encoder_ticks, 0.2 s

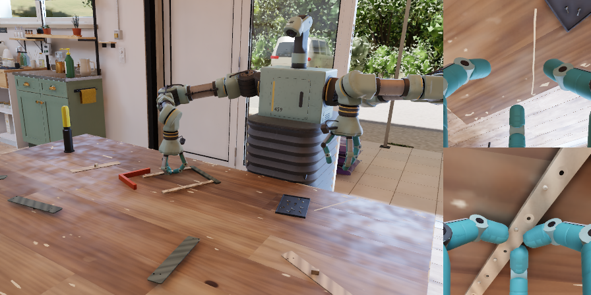R joints 63 65 -76 112 -136 102 127, 418 -357 3, 0 0 -100, 38 93 0, 15, tips 0 -17 132, 11 9 130, -11 9 130. L joints 112 64 -104 129 -113 108 -60, 368 292 173, 0 0 -100, 0 -100 0, 60, tips 0 38 147, 33 -19 147, -33 -19 147. Torso joints 281. Base. Camera 1485 529 536, -82 -50 -29, -53 85 3
2770,2791,1187,3327,504,3214,3489,15,0,-17,132,11,9,130,-11,9,130,3324,2772,870,3520,763,3272,1367,60,0,38,147,33,-19,147,-33,-19,147,281,0,0,2048

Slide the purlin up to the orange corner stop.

2765,2819,1189,3327,512,3198,3453,0,0,-12,128,7,4,127,-8,4,127,3324,2772,870,3520,763,3272,1366,60,0,38,147,33,-19,147,-33,-19,147,281,0,0,2048
